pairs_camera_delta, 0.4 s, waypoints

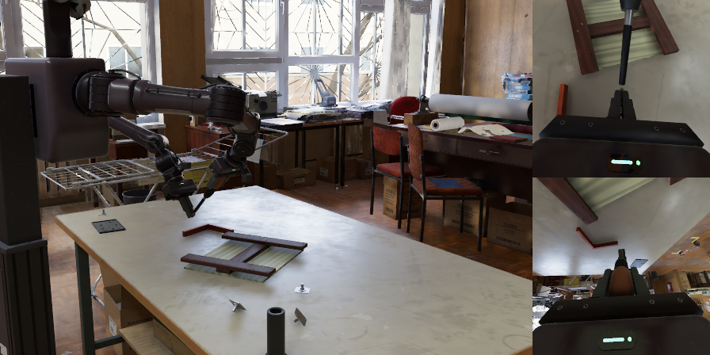R -164 20 1902, -48 59 64, -72 15 -68, 35. L -262 125 2027, 44 86 -27, -72 15 -68, 2. Base. Camera 651, 0 -98 -21

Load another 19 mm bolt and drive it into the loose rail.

R: position x=+0 y=+0 z=+0 rotation rx=+0.1 ry=-0.1 rz=+0.1 grip=-35 | L: position x=+0 y=-2 z=+0 rotation rx=+0.0 ry=+0.0 rz=-0.1 grip=-1 | base forward=+0 left=+0 turn_left=+0.0
